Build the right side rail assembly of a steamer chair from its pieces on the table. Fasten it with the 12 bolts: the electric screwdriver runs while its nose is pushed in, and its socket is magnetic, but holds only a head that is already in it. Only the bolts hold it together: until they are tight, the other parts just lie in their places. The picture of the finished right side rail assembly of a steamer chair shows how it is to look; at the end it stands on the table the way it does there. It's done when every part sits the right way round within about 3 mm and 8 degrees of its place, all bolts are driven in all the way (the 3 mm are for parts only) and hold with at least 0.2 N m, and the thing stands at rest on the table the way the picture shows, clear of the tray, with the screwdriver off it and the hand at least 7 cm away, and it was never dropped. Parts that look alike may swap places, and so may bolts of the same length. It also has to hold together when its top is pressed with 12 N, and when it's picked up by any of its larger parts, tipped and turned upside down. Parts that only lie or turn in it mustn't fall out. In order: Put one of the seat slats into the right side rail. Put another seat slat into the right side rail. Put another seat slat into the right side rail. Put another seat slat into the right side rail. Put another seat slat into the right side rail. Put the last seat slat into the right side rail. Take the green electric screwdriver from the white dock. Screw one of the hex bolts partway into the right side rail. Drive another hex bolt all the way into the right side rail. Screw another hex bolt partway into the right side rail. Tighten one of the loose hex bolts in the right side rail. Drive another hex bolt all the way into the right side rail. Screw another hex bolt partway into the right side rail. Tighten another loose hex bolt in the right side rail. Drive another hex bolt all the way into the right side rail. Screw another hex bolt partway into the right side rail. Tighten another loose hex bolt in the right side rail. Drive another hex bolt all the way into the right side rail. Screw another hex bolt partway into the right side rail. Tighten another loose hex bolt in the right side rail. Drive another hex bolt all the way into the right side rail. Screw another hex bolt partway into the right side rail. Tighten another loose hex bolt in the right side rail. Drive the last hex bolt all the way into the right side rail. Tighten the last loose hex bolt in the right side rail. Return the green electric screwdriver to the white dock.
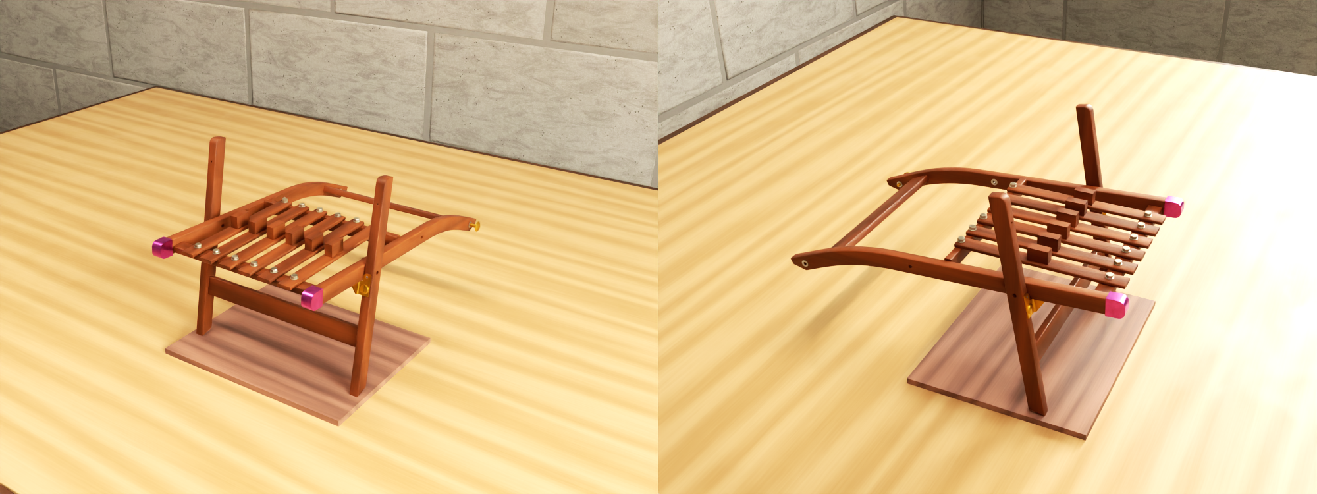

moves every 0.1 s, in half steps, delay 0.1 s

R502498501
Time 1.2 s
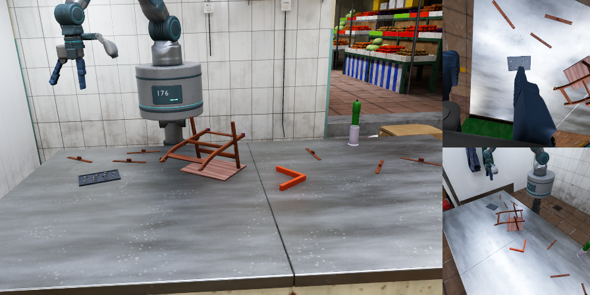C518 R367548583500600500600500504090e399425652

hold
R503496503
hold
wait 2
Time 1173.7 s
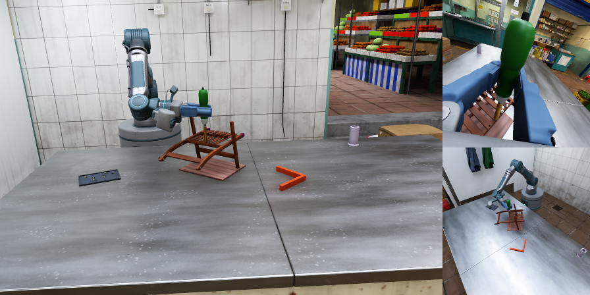C518 R488569564599508494494501400025e410509644

hold
hold
hold
R499504502498500500500
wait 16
R499502502
R499500502
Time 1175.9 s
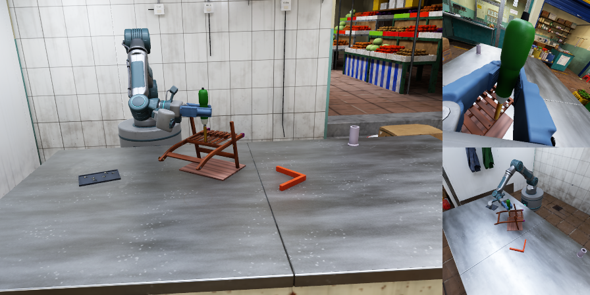C518 R488569564599508494494501400025e410509644

R498498500
R498496500
R504498501499500506500
R513502501499500515500
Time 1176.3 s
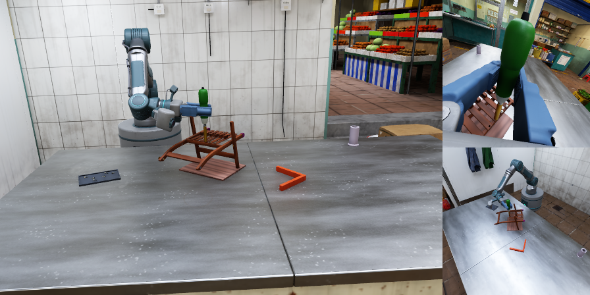C518 R489569564599509494494501400025e410508645

R521506501499500521500
R525508500500500525500
R529510499501500529500
R531512499501500531500
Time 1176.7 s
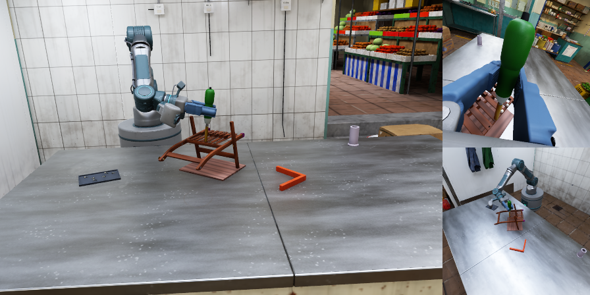C518 R493570564597524495494501400025e412506647

R529514499499502531500
R529516499499500529500
R525514500500500527500
R520514499499500523500
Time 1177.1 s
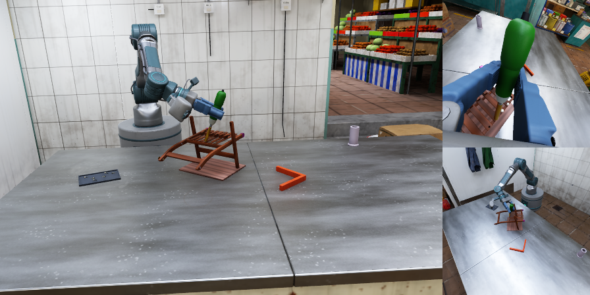C518 R499574563587549495494501400025e418504650

R515508501499500513500
R507502503499500504500
R504496501
R502492501
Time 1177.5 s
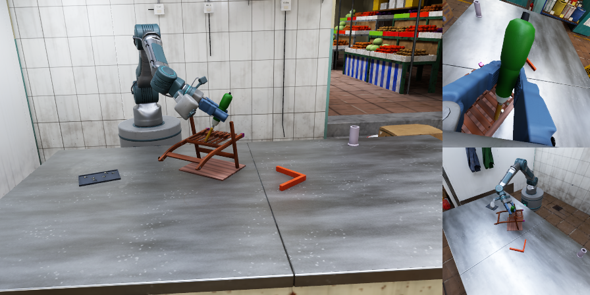C518 R501575563583555495494501400025e420505651

R504484501
R507478503
R511474502
R513476503
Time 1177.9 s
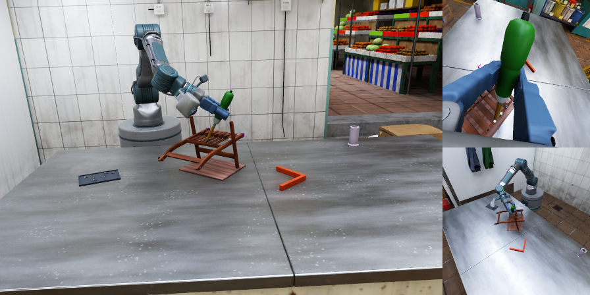C518 R503572563584554495494500400025e420504651

R509482502
hold
hold
hold
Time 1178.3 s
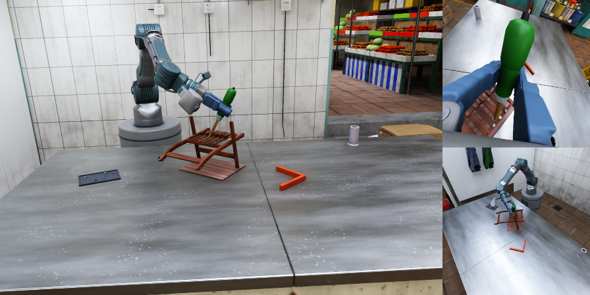C518 R505571563584554495494500400025e421504651

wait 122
R499488502
R499470502
R486454501499502502500
R458448497500502508500
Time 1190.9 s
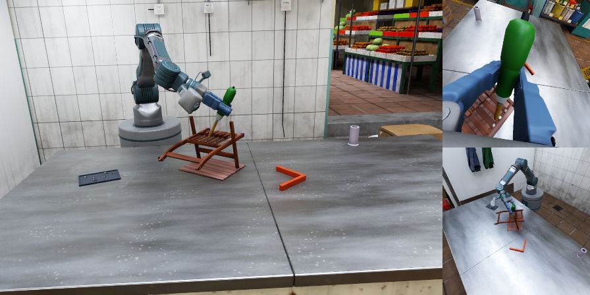C518 R505569563584554495494501400025e421504652

R428462492502504516500
R405494487501508522500
R394524486500510527500
R390542487503508528500
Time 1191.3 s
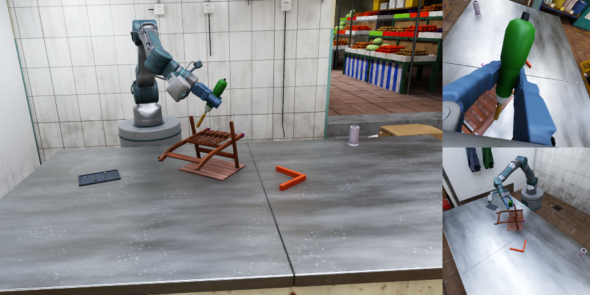C518 R493563561578562492490500400025e416499655

R392548486502506526500
R392550484504506524500
R392550486504508524500
R392552486504508524500
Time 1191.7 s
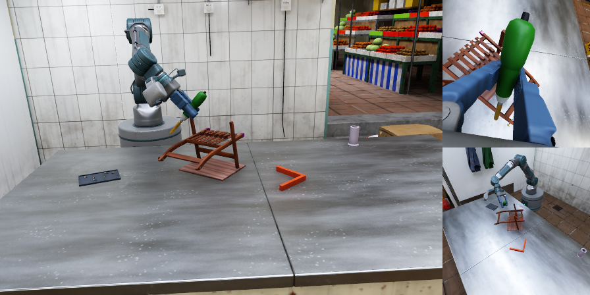C518 R471572558566574490485499401025e410498655

R396554487502506524500
R398554485503504522500
R398556487503506522500
R400560486504506524500
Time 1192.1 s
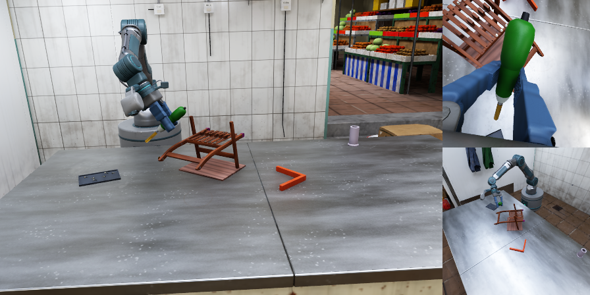C518 R448585554552585489481499402025e404500652

R407564489504506524500
R413570488504504524500
R424578491503504520500
R443580495
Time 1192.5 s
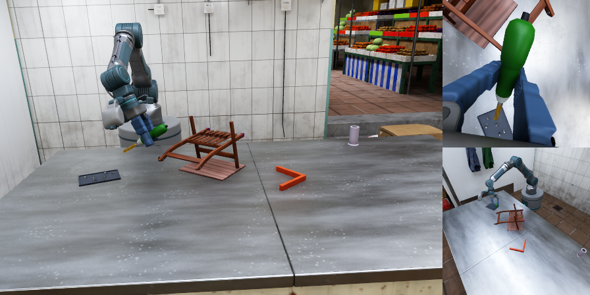C518 R429599552537592489478498403025e400505647

R462576503
R471562507
R473548508
R477532507
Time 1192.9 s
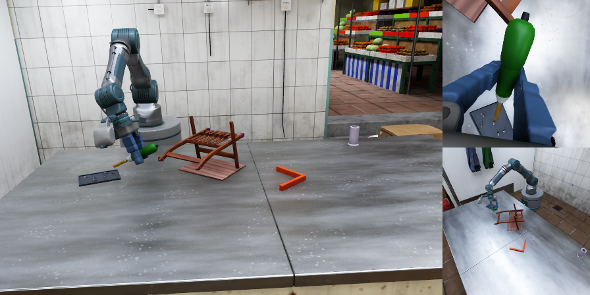C518 R421614552535593489477497403025e397509643

R485520506
hold
R499500502
hold
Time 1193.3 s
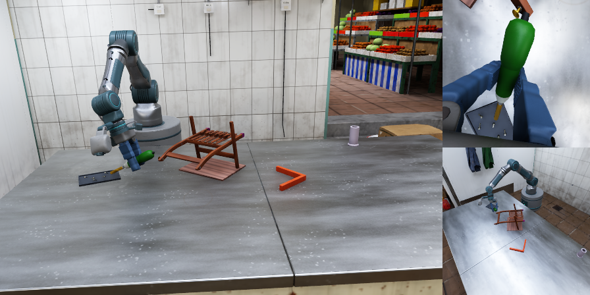C518 R419618552534593489477497403025e396510642

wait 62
R497496503
R489496505
R481498507502498500500
R476502510
